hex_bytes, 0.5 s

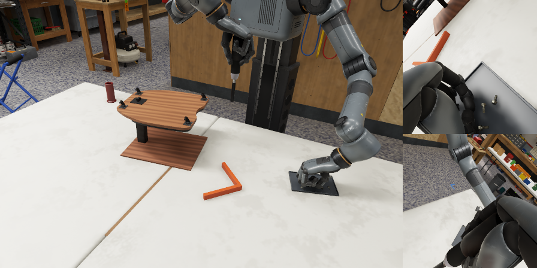R 115 270 854, 5 100 4, 100 -4 -7, 18, tips 8 28 122, 25 64 124, 6 61 124, -14 43 56. L 372 644 697, -4 100 -8, 96 2 -28, 0, tips 17 -39 107, 24 -52 109, 6 -44 73, -13 -40 65. Base. Camera 1406, 1 54 84, 100 -2 0

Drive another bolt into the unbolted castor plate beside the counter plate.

800800800800800800F888008008008008008008008008008008008007FD806772800800800FF98017EF7FC80081B7F98007FE7CA7FF7FF7CA800800800
